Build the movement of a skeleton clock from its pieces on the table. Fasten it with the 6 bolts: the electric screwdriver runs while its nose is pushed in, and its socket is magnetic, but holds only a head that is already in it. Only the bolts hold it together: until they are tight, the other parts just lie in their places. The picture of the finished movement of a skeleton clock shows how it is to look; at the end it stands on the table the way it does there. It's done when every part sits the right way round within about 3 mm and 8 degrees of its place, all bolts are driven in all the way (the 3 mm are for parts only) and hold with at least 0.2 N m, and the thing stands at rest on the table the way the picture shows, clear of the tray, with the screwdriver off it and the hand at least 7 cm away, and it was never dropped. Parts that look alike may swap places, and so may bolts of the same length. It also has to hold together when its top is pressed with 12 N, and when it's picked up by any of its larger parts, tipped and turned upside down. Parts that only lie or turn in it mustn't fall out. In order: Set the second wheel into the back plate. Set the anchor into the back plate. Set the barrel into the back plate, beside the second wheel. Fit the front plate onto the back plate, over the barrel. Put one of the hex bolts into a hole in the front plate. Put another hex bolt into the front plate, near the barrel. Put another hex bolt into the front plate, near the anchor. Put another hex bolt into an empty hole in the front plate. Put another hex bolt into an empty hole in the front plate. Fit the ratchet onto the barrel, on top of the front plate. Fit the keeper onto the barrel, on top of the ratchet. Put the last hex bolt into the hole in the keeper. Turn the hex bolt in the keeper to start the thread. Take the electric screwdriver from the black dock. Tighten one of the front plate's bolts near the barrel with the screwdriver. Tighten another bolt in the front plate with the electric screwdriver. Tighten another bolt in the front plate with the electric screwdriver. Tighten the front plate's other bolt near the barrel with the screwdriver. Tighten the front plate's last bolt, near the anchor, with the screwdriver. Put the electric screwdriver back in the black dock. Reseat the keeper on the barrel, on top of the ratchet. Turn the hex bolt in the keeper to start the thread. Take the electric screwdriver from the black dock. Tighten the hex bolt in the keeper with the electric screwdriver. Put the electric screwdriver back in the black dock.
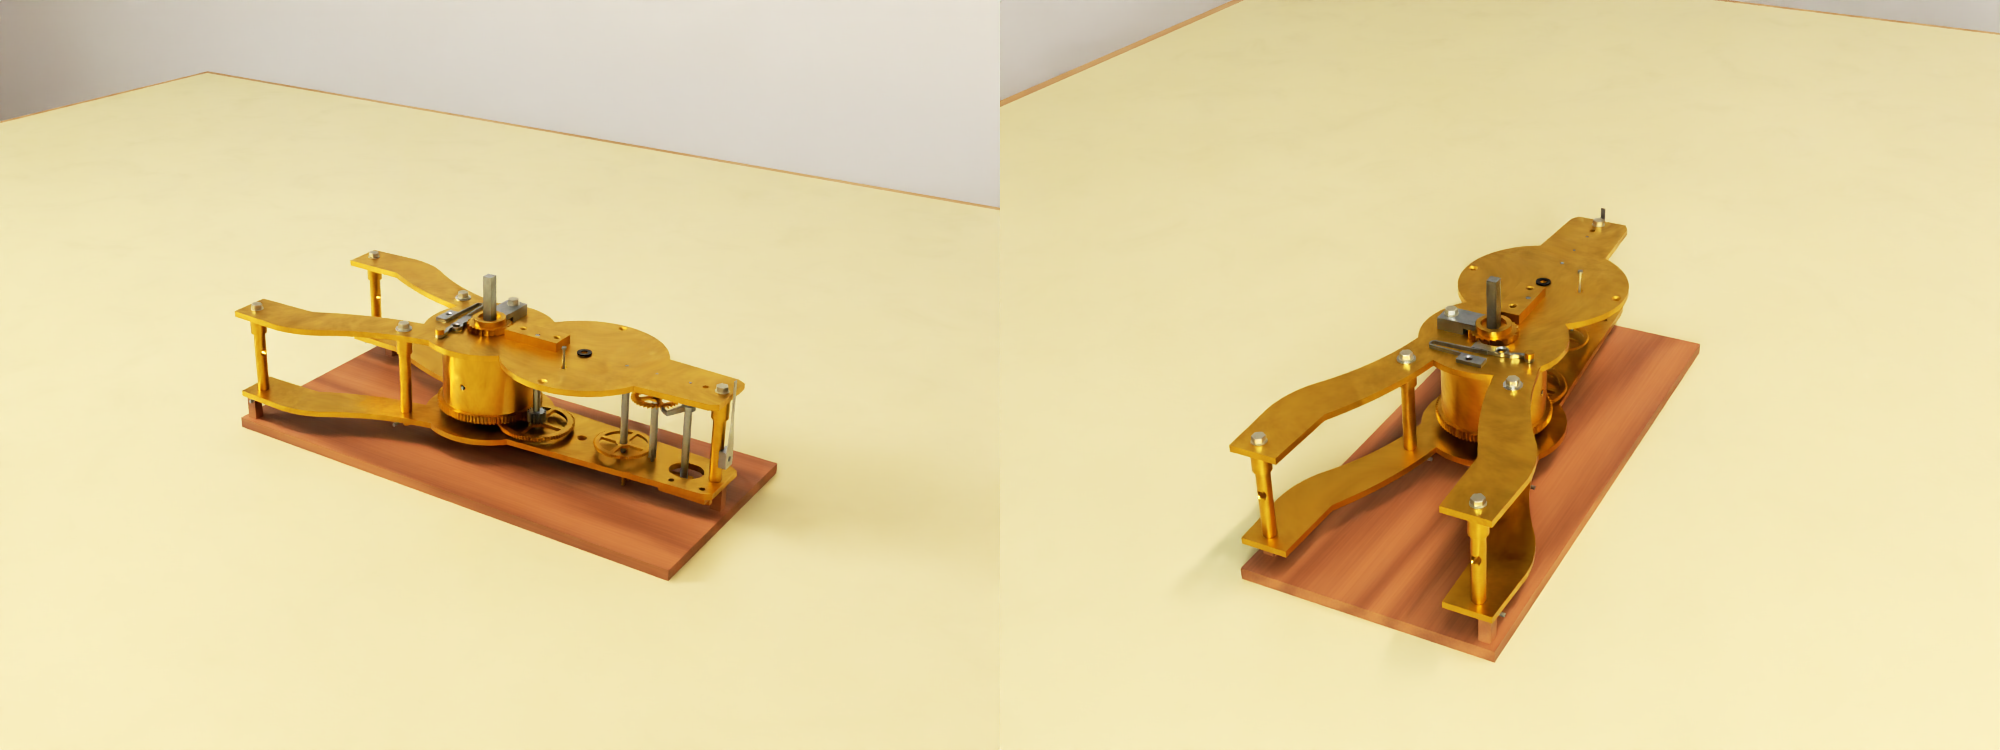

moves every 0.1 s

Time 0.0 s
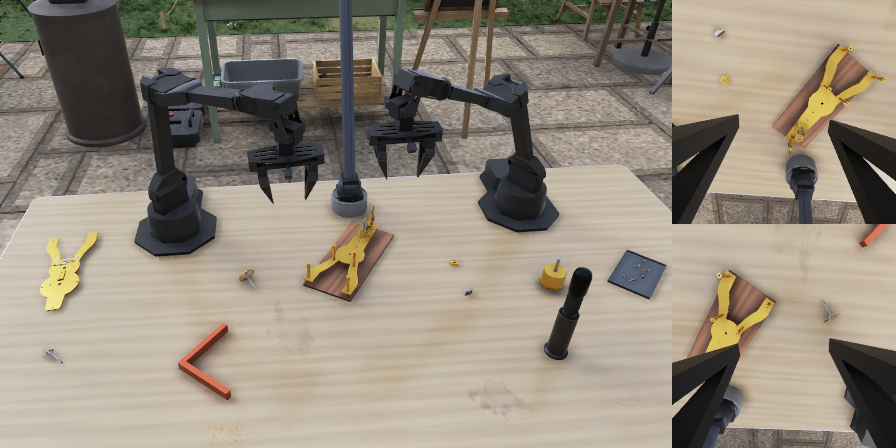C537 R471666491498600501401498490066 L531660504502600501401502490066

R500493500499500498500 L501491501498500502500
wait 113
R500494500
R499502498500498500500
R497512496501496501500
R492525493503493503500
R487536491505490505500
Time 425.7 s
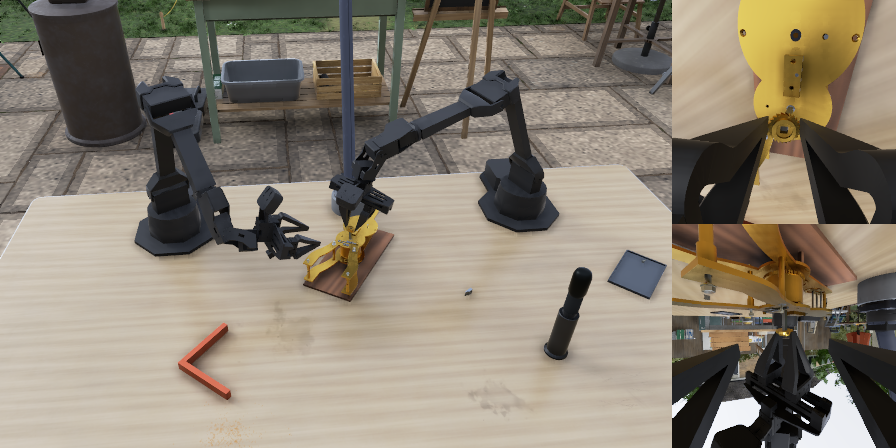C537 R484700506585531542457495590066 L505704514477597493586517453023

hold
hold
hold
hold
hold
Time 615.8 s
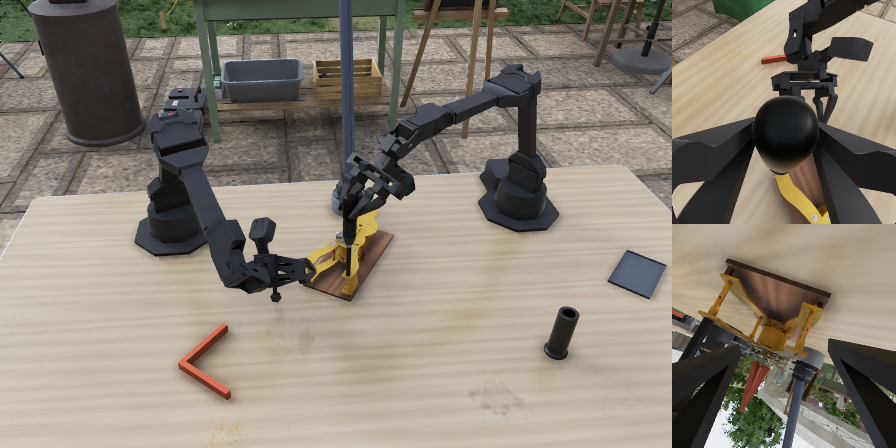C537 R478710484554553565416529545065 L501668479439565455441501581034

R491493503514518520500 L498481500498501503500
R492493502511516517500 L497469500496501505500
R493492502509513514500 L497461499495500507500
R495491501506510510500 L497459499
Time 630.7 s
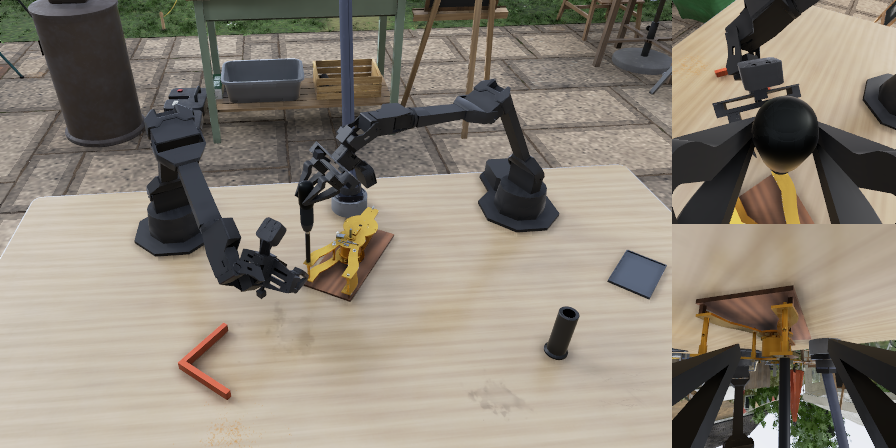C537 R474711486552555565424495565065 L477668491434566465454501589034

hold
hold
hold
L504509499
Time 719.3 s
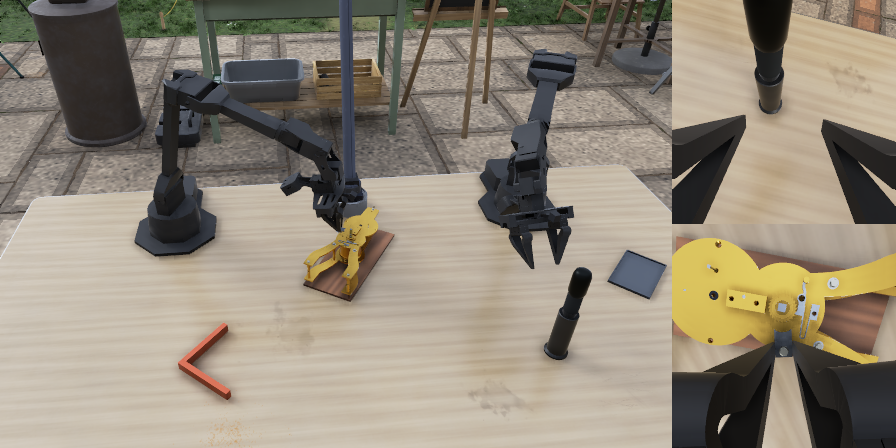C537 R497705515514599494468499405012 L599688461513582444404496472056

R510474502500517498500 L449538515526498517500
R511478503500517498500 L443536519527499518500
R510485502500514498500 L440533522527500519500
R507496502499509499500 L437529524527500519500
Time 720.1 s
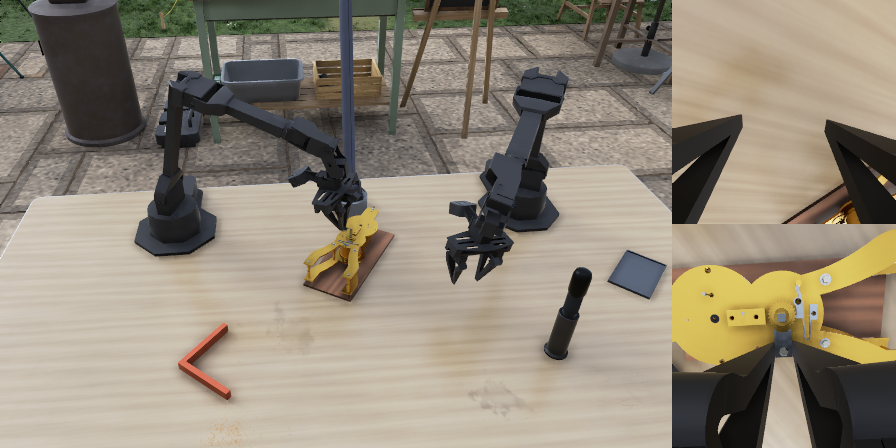C537 R499705516512599492449499414012 L564710477478597503409480464061

L431503531526505524500
L431498531526505525500
L431493530525505526500
L433488528525505527500
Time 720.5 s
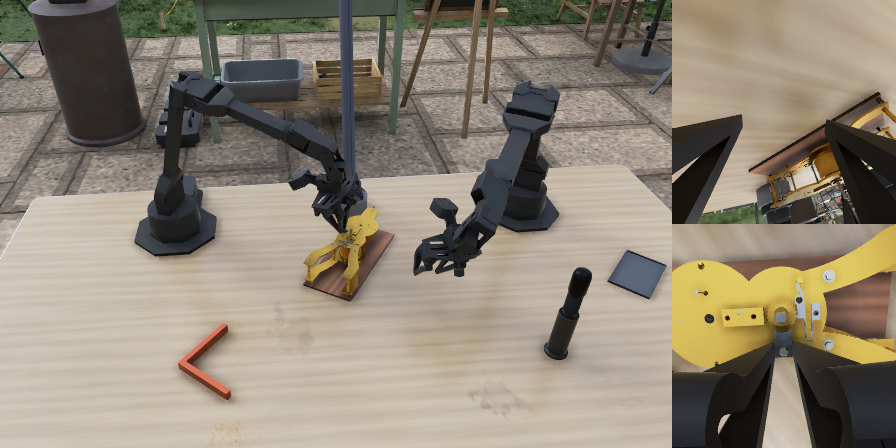C537 R499707516512599492449499414012 L547713486458586529413471461061

L435483526524505528500
L439479522523505529500
L444476519521505528500
L451475515518504527504
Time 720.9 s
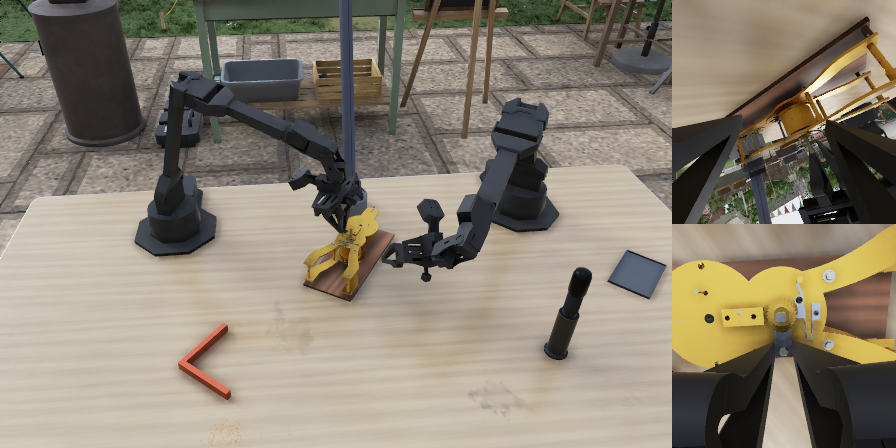C537 R499707516512599492449499414012 L527709495437556554422457454061

L459475512515503524500
L468477508511502520503
L477480504508502515500
L484483502504501511500
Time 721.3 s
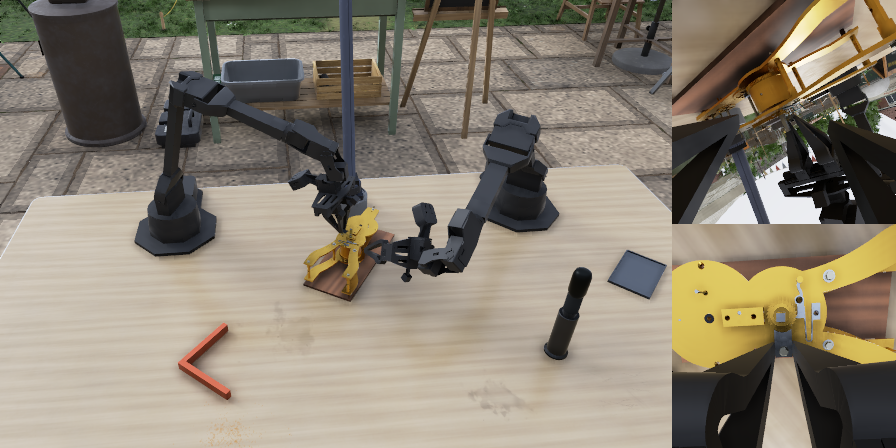C537 R499707516512599492449499414012 L518705498430536562430450449066

hold
hold
hold
hold
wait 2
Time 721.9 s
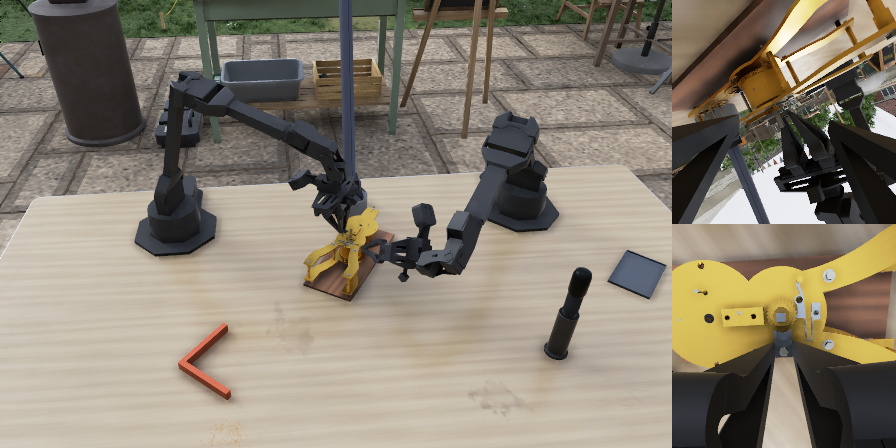C537 R499707516512599492449499414012 L517705498429533562431449448066

hold
hold
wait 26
R503496500
R503497500
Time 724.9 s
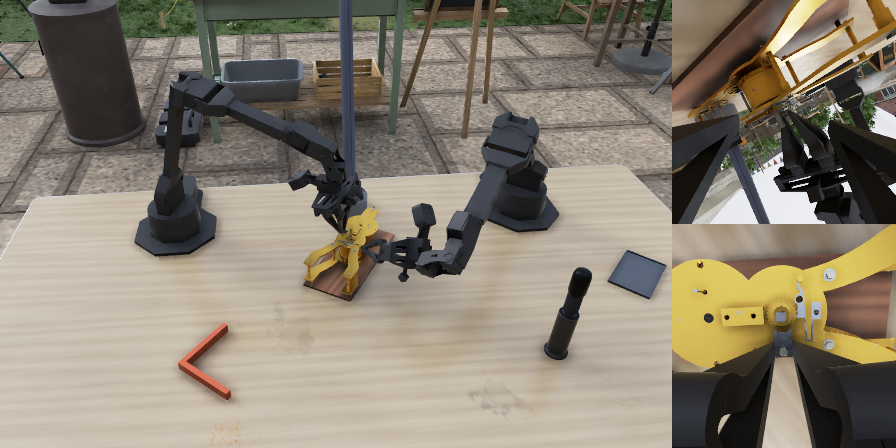C537 R499707516512599492449499414012 L517705498429533562431449448066

R503498500
R503498499
R503498499
R503498498
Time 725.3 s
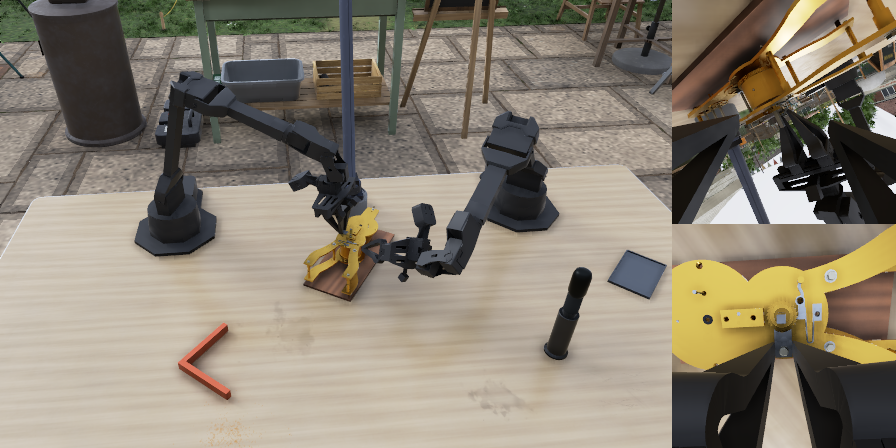C537 R499708516512599492449499414012 L517705498429533562431449448066

hold
R502497498
hold
hold
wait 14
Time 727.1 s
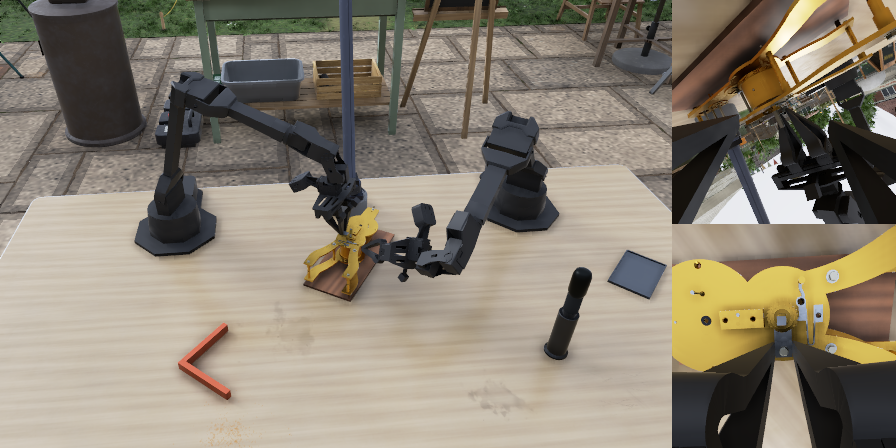C537 R499708516512599492449499414012 L517705498429533562431449448066

hold
hold
hold
hold
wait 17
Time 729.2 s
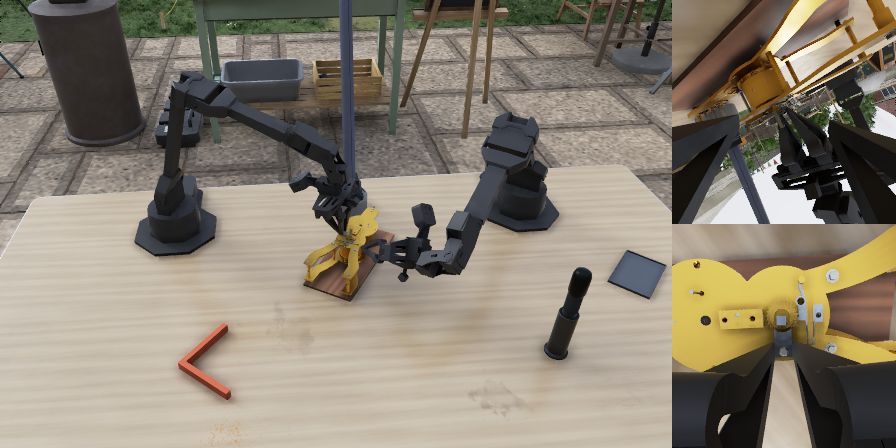C537 R499708516512599492449499414012 L517705498429533562431449448066

R503496499
R503497499
R504497499
R504497499
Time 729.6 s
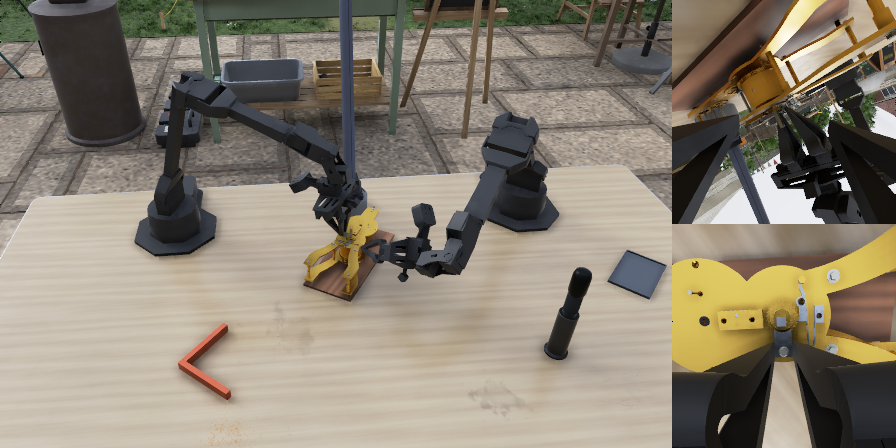C537 R499709516511599492449499414012 L517705498429533562431449448066

hold
hold
R504495499
hold
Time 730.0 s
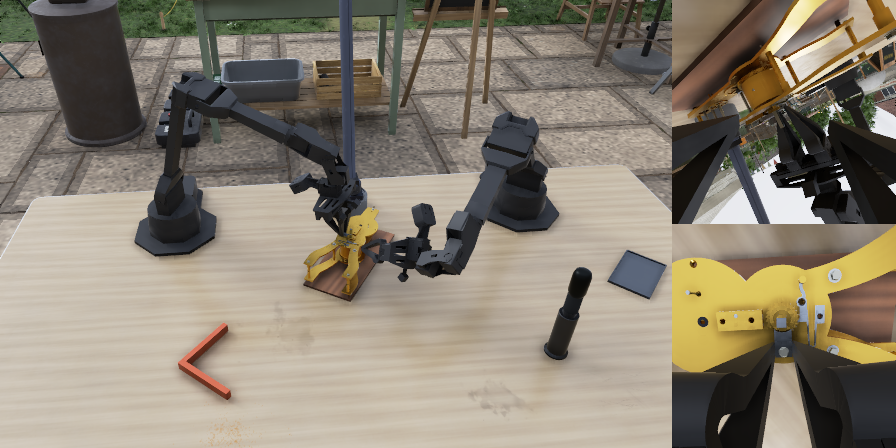C537 R500709516511599492449499414012 L517705498429533562431449448066

hold
R504494499
hold
hold
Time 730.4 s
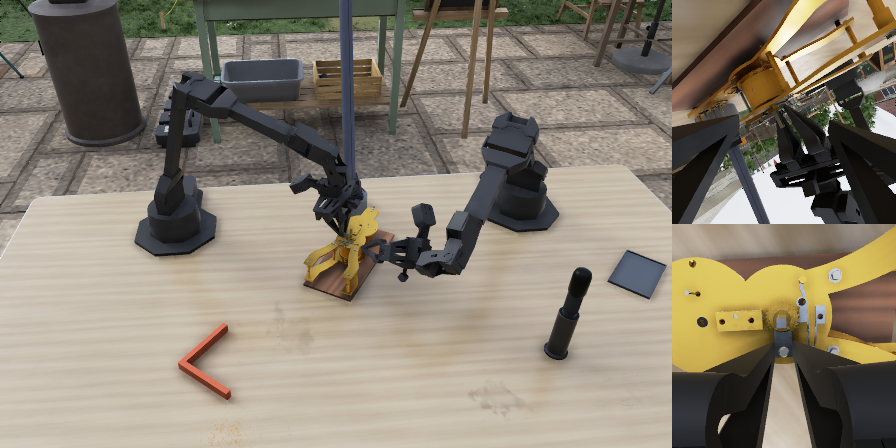C537 R500710516511599492449499414012 L517705498429533562431449448066

hold
hold
hold
hold
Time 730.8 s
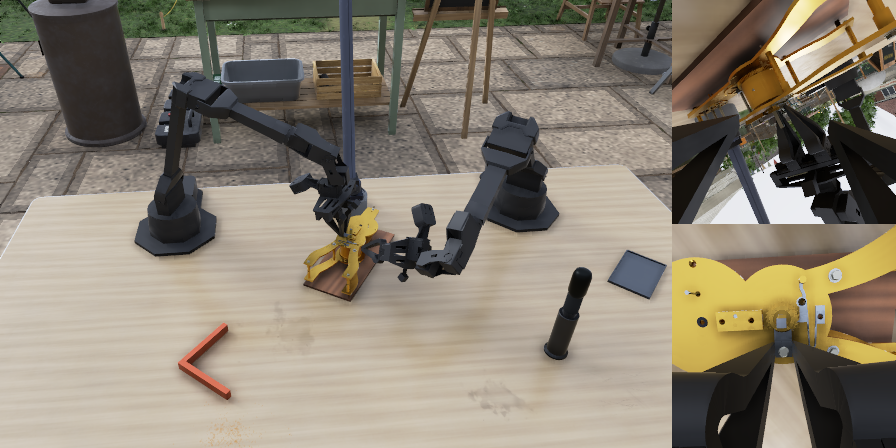C537 R500710516511599492449499414012 L517705498429533562431449448066

hold
hold
hold
hold
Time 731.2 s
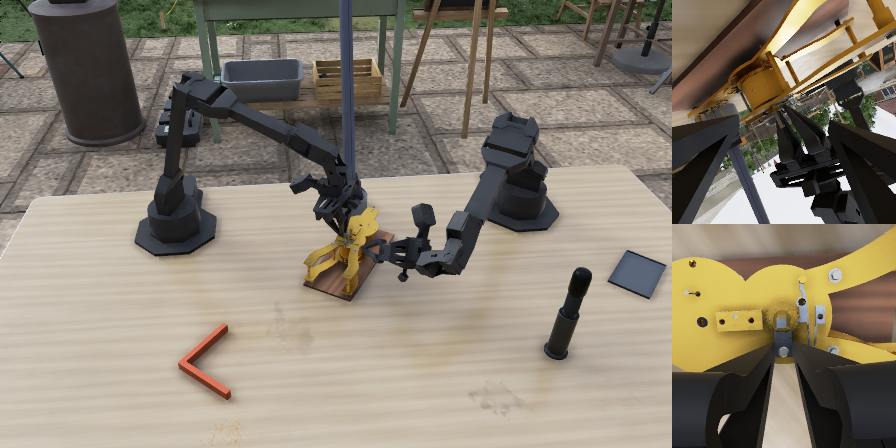C537 R500710516511599492449499414012 L517705498429533562431449448066

hold
hold
hold
hold
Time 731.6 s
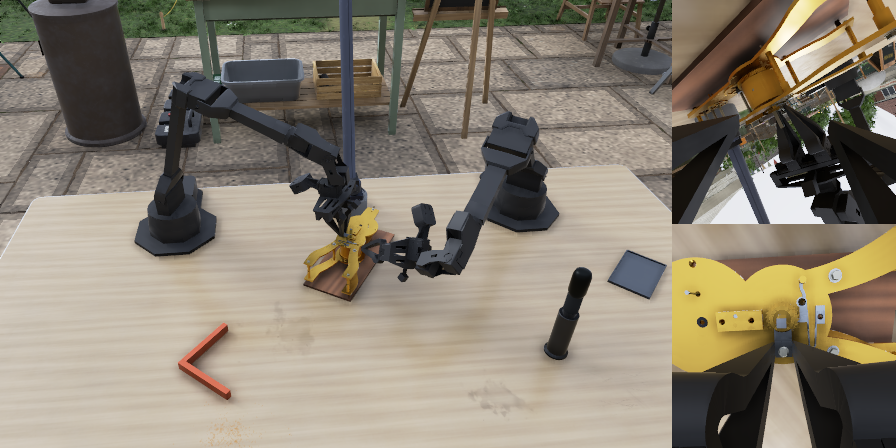C537 R500710516511599492449499414012 L517705498429533562431449448066

hold
hold
hold
hold
hold
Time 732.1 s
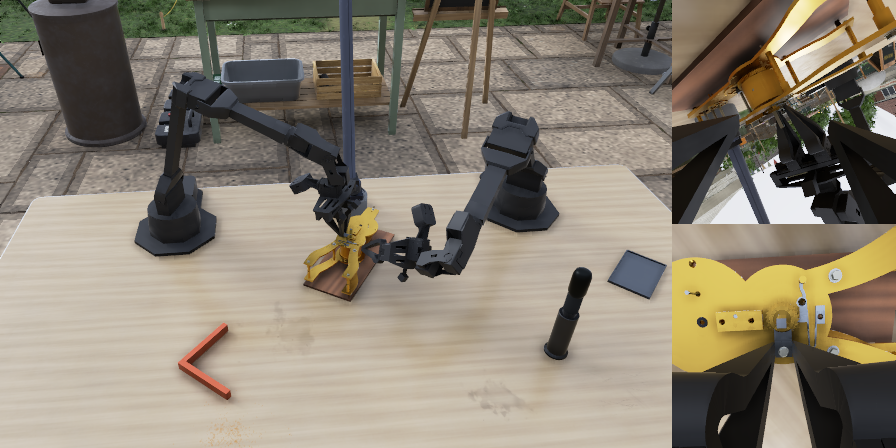C537 R500710516511599492449499414012 L517705498429533562431449448066

hold
hold
hold
hold
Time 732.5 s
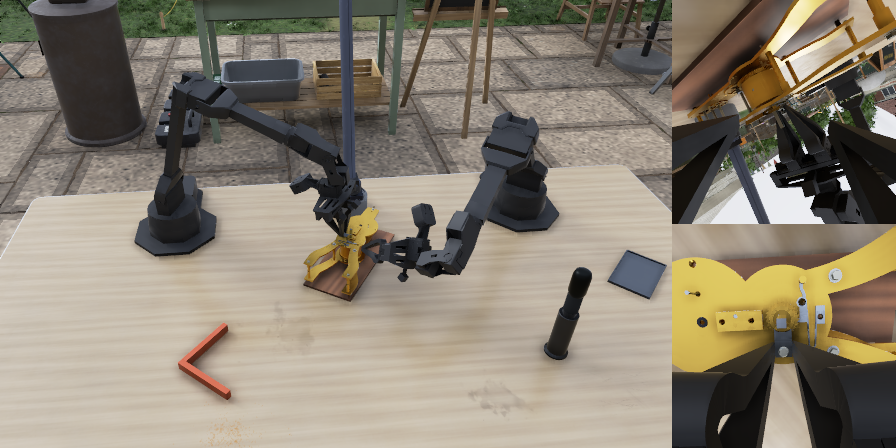C537 R500710516511599492449499414012 L517705498429533562431449448066

hold
hold
hold
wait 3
R504493499500500498514
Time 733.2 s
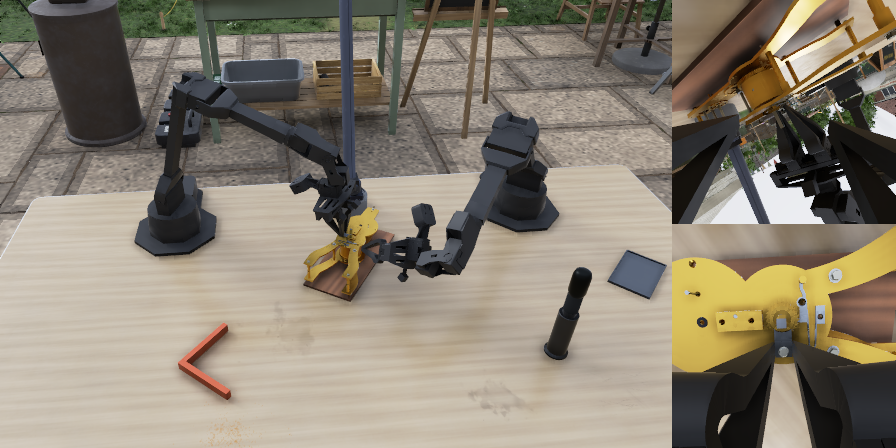C537 R500710516511599492449499414012 L517705498429533562431449448066

R504493499500500498503
hold
hold
R504493498499500498500
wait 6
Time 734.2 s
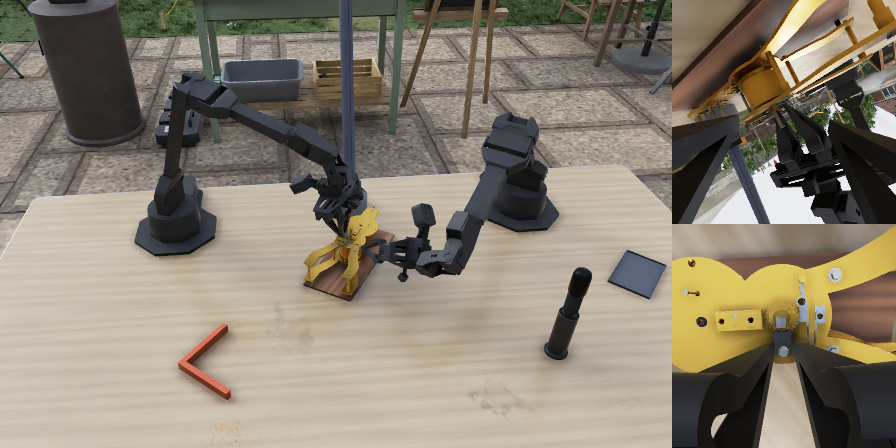C537 R500710516511599492449499414015 L517705498429533562431449448066

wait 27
R504493499
hold
hold
L497490499
L500486496
L505481491497499503500
L510477486
L516473480496499503500
L522470475
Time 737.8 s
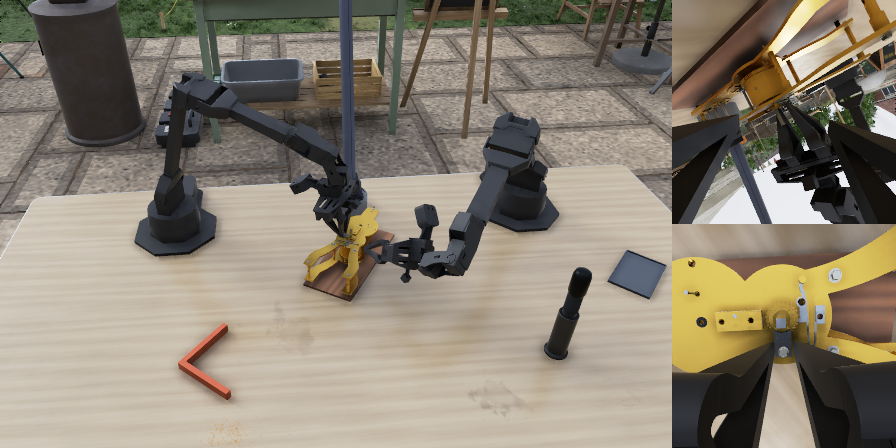C537 R500710516511599492449499414015 L518704497429532563431449448066

L527468472
L530466474491501504500
L531464477486504505500
L529463485479507507500
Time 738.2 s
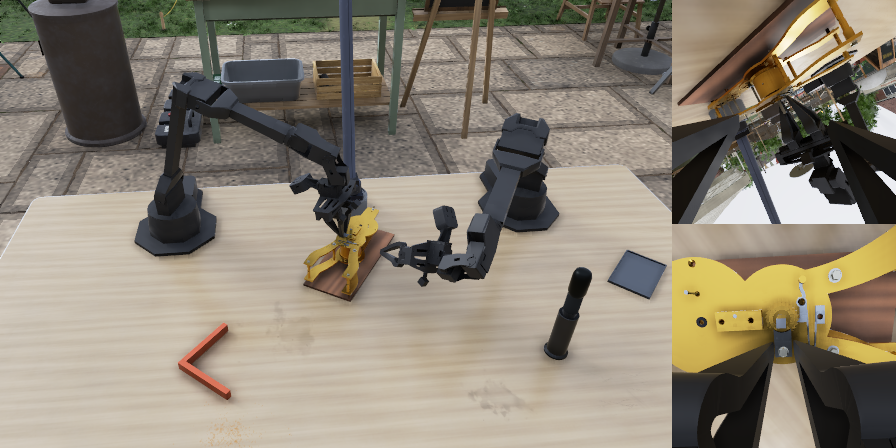C537 R500710516511599492449499414015 L528700489429534562431447451066

L526465492474510508500
L523467498470512508500
R504492499 L521469502468514508500
R505484499499500496500 L519470506467517508500
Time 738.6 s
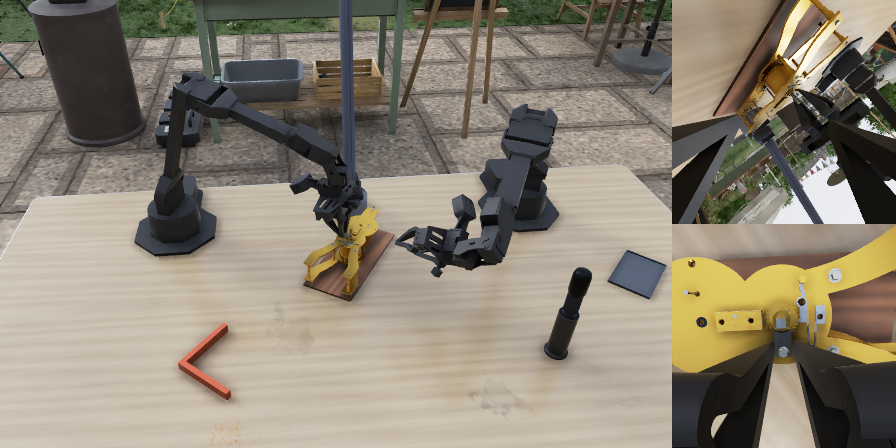C537 R500710516511599492449499414015 L535694488435546560431432476066

R506475499499500495500 L517472508467518508500
R506467499 L516473510467519508500
R506460498 L515474511467520508500
R505462498499499497500 L514474512468521507500
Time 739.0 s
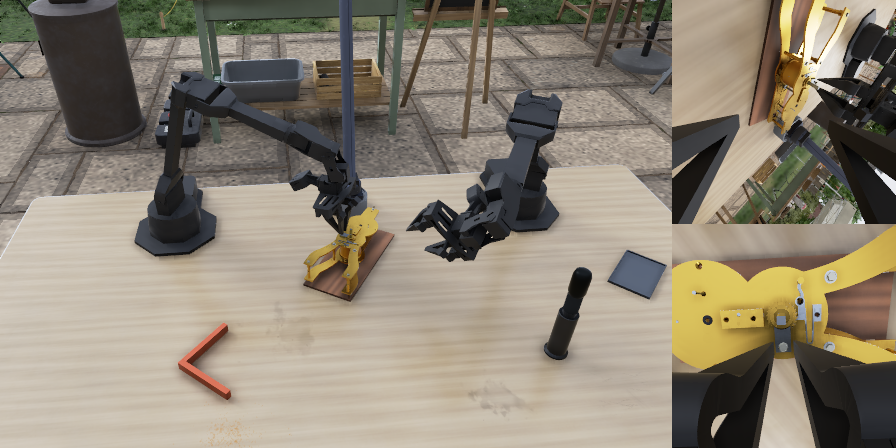C537 R499707516511599492449499414015 L541690490442560555435425514066

R505468497500499500500 L514475512468522507500
R505474497502499503500 L515476511469522506500
R505481497503498506500 L515476511470523506500
R505493496504498507500 L515476510470523505500
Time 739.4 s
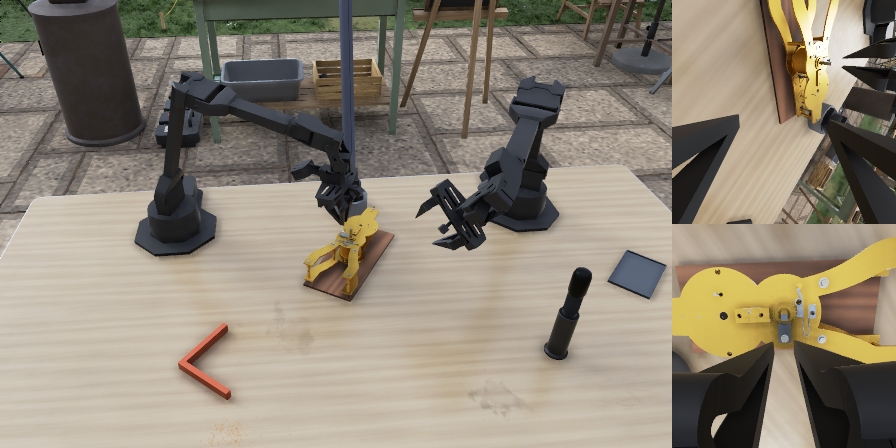C537 R500701516506600494450498413015 L546687493451573547448432552066

R504501496503499506500 L515477510471524505500
R503507496502500503500 L516477510471525504500
R501509497501500501500 L516478509472526504500
R502505498 L517478509472526503500
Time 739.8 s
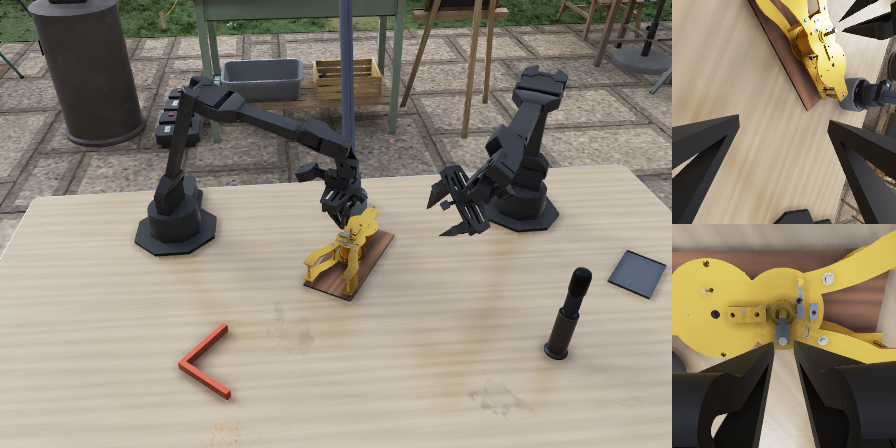C537 R500703516499600497451497413015 L551683495458583538466447578066

R501502498 L517478508473526503500
L517478508473526502500
L517478508474527501500
L516478508475526500500
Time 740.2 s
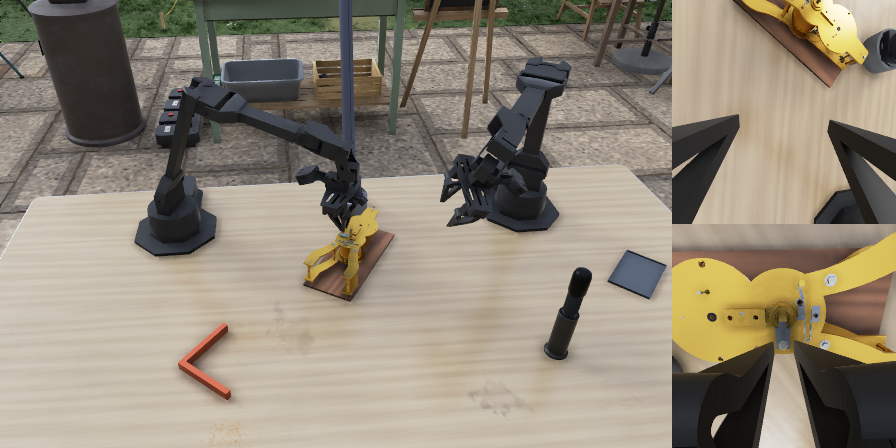C537 R500705516499600497452497413015 L557679497467591523496474596066

L515479507477525500500
L514480506480522500500
L512482505483519500500
L509485504486514500500
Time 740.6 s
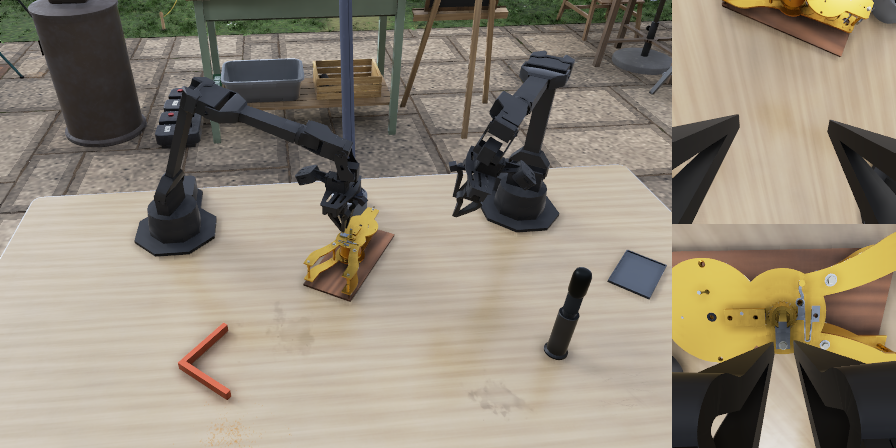C537 R500705516499600497452497413015 L562676499473596512521494598066

L505487504489510500500
L502489503
L501490503495504501500
L500490502
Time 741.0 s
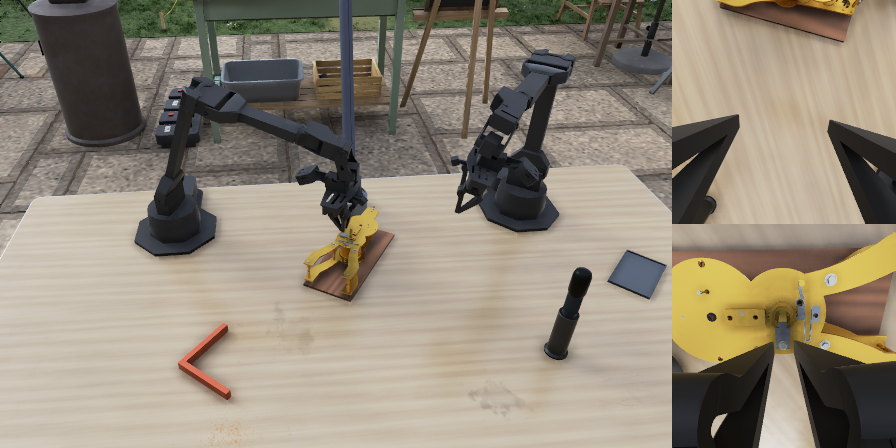C537 R500705516499600497452497413015 L564675499475597507528500596066

hold
hold
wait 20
R501498499
R501500499
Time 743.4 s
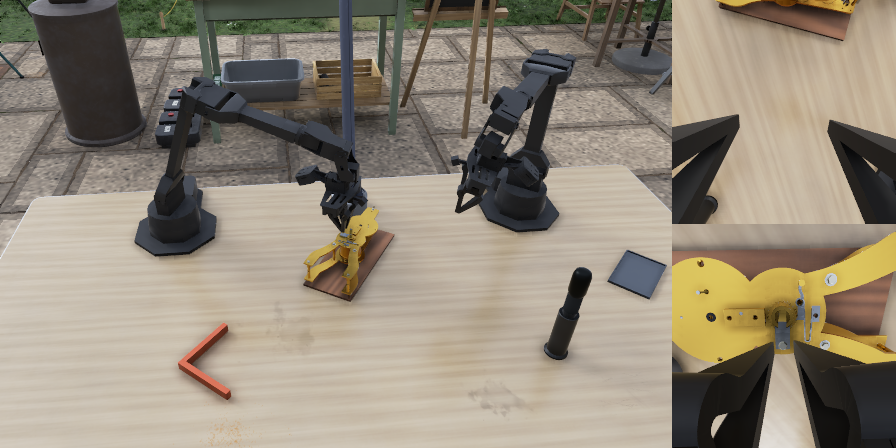C537 R500705516499600497452497413015 L564675499475597507529500596066

R501502499
R501502499
R501501499
R501500499
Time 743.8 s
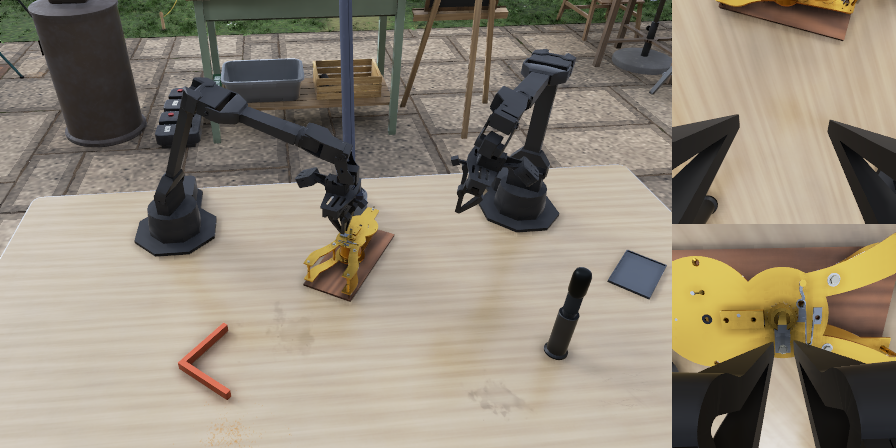C537 R500707516499600497452497412015 L564675499475597507529500596066

R501499499
hold
R501498499
hold
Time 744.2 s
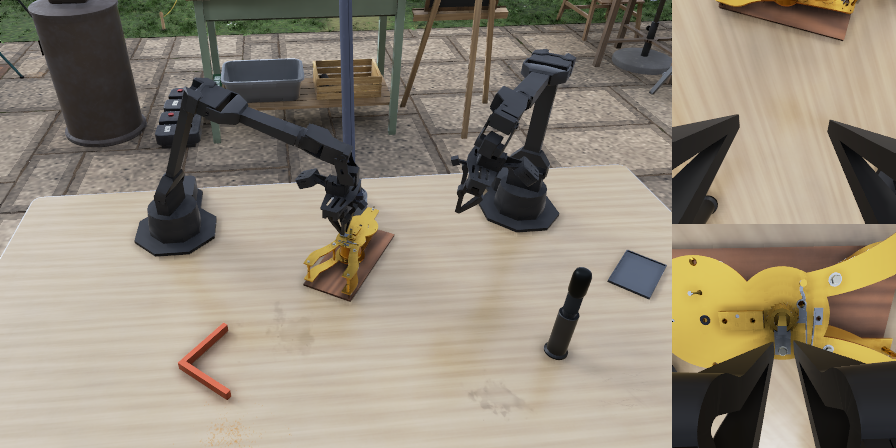C537 R500708516499600497452497412015 L564675499475597507529500596066

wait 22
R501496500
hold
R502495501
R502495502
hold
hold
hold
R503495502
hold
hold
hold
hold
hold
hold
hold
hold
hold
hold
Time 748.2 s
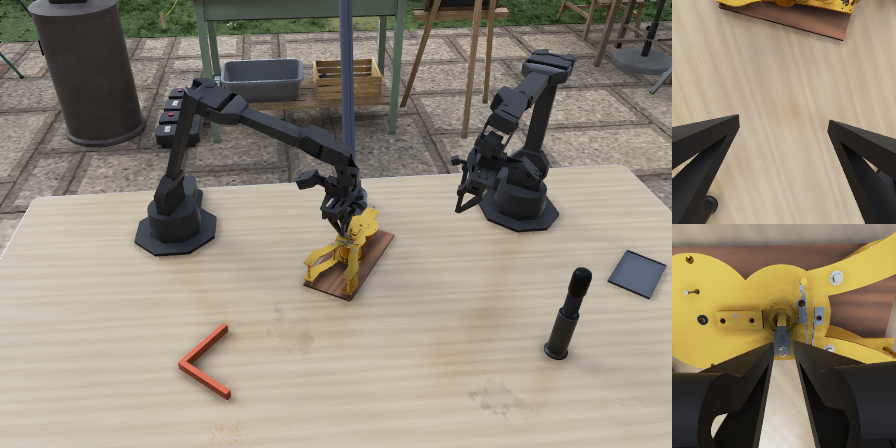C537 R500708516498600498452497413015 L564675499475597507529500596066

R503494502
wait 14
R504493502
R505492502
R506491501
hold
hold
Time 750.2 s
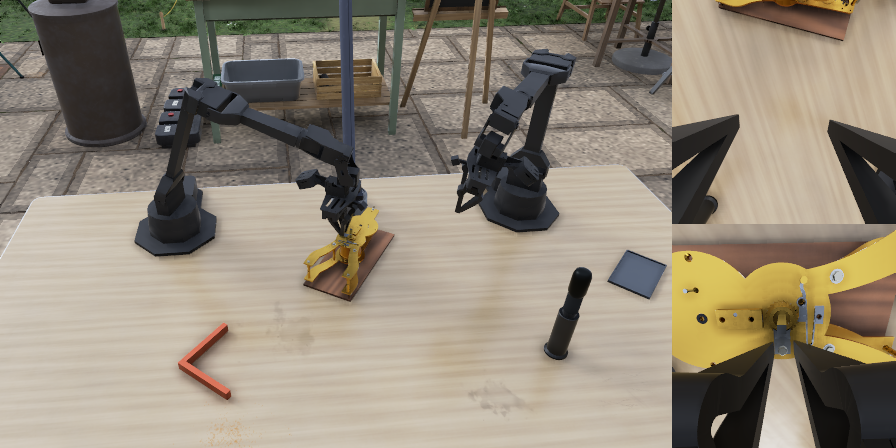C537 R500708516497600498452497413015 L564675499475597507529501596066

hold
R506492502
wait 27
R506492501500500498485
hold
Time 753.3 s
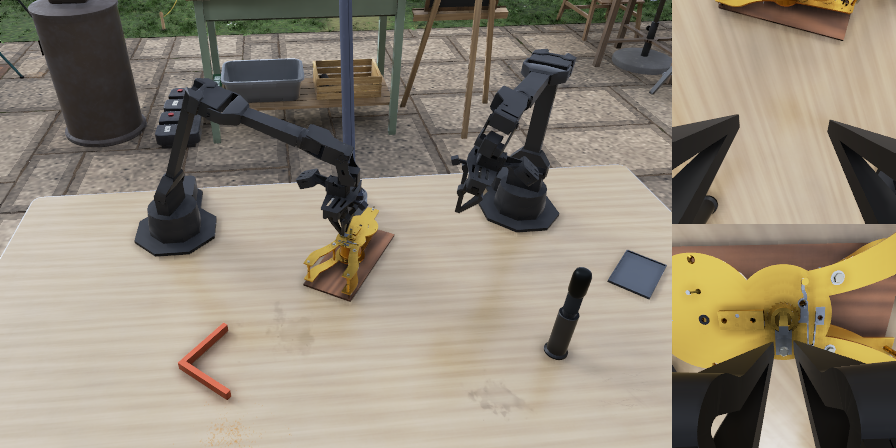C537 R500708516497600498452497413010 L564675499475597507529501596066

hold
hold
R505492501499500497506
R504491500
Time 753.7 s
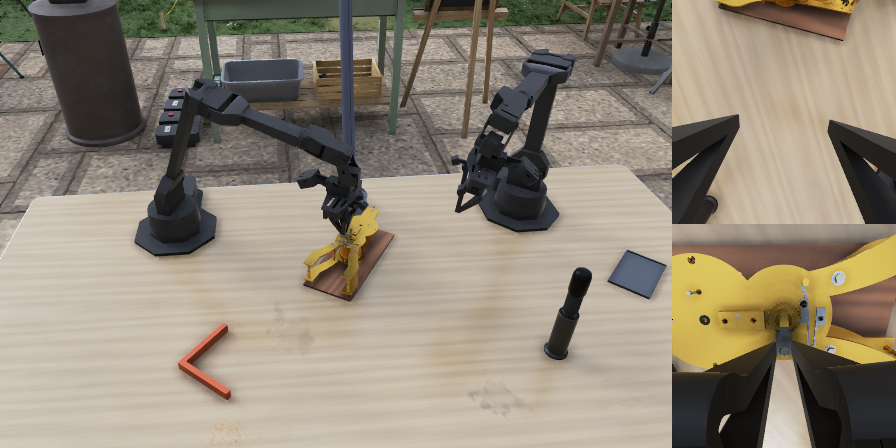C537 R500708516497600498452497413011 L564675499475597507529501596066

R503490499
R502490499500486497500
R502490499500465498500
R502490499500446499500
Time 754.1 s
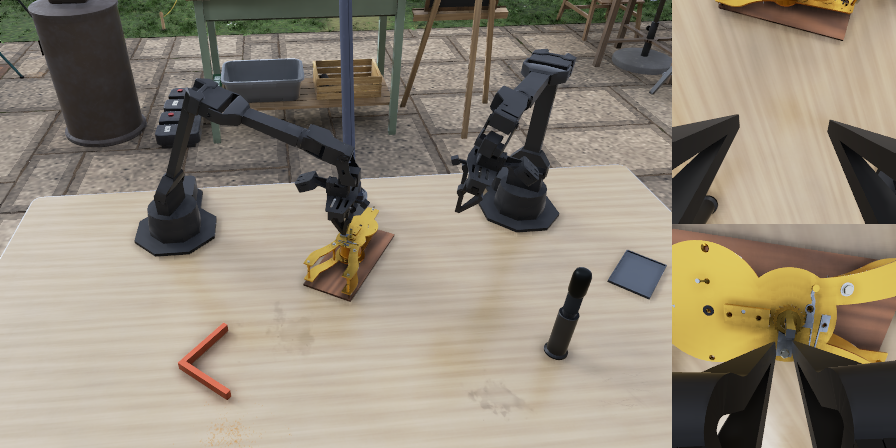C537 R500708516497600498473497404012 L564675499475597507529501596066

R502490499500437499500
R502490499500434499500
R502490500501433499500
R502489500501433499500
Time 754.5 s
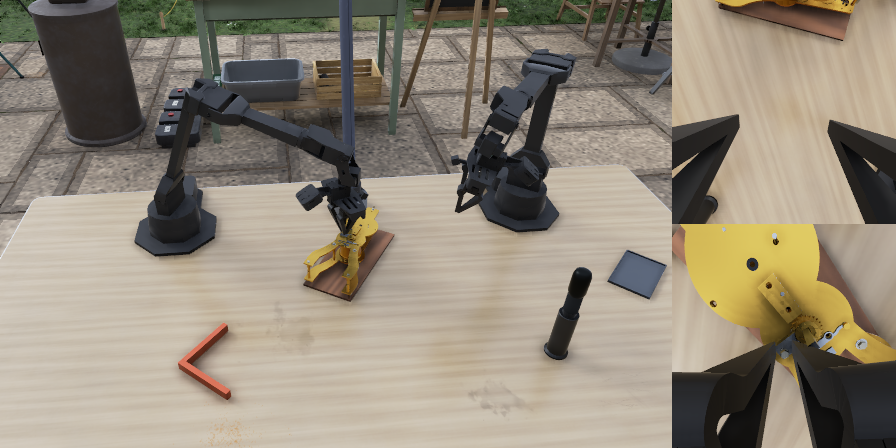C537 R500708516497600498547499412012 L564675499475597507529501596066

R502489500501433499488
R501492500500447499500
R500495500500468499500
R500496500500501499500
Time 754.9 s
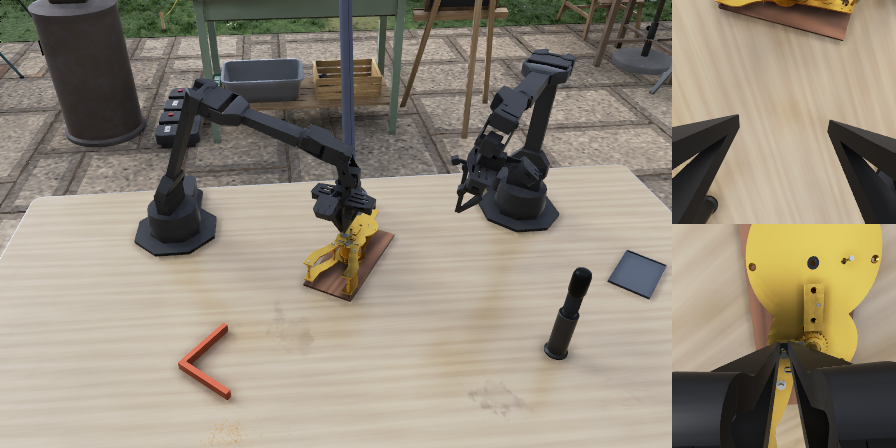C537 R500708516497600498586501449006 L564675499475597507529501596066

R500496501499532499500
R499496500499555498500
R500496500499566498500
R499496501499569498500
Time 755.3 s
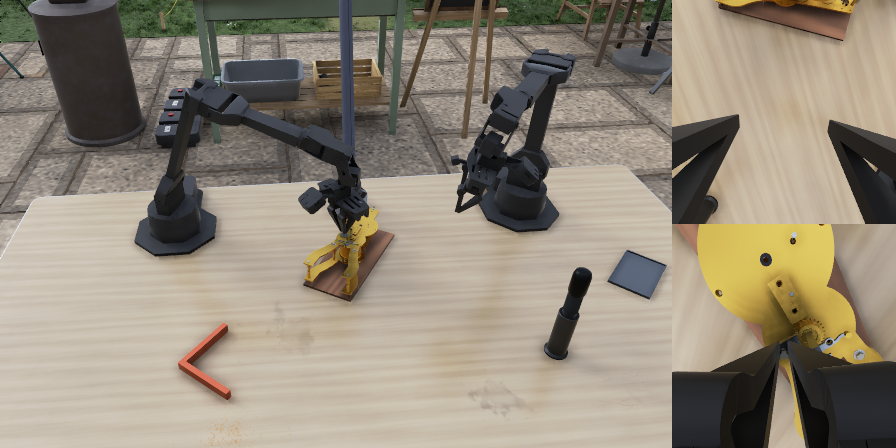C537 R500708516497600498543499410006 L564675499475597507529501596066

R499496501499570498500
R499496501498570498500
R499496501498570498500
R500496501498570498500
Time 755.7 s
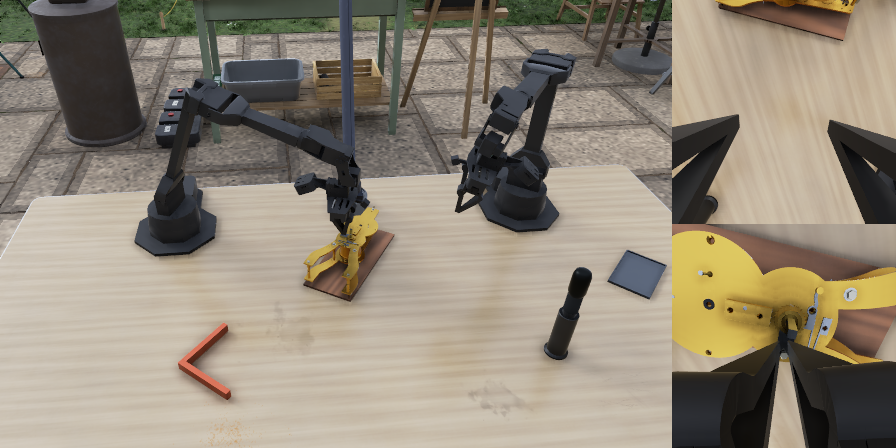C537 R500708516497600498463497407006 L564675499475597507529501596066

R500496501498570498500
R500496501498570498500
R500496501498570498500
R500496501498569498500
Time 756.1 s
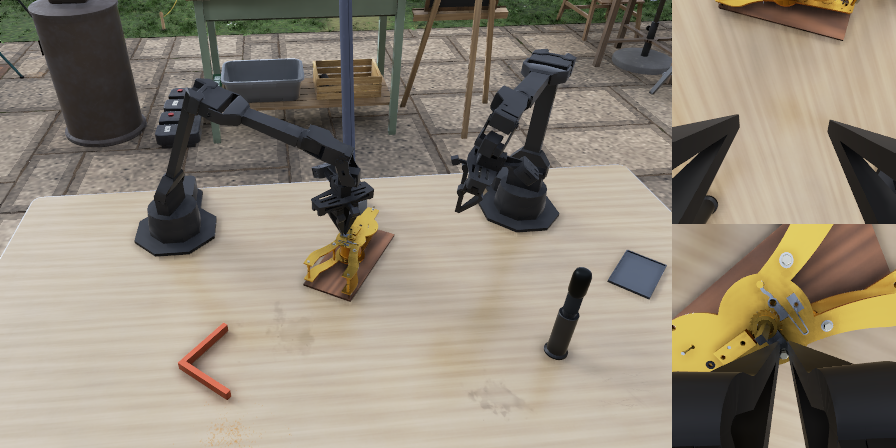C537 R500708516497600498411497455006 L564675499475597507529501596066

R500496501498569498500
R500496501498570497500
R500496501498570497500
R500496501498570497500
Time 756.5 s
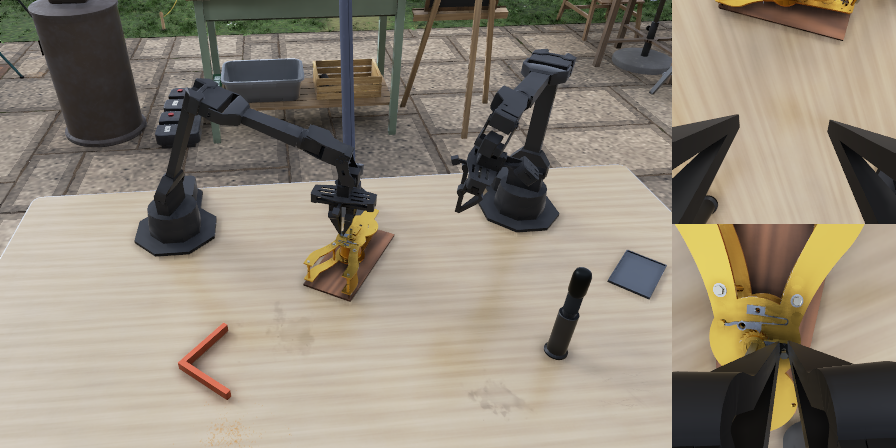C537 R500708516497600498406498534006 L564675499475597507529501596066

R500496501498570498500
R500496500498570498500
R500496500498569498514
R501494500498555497506
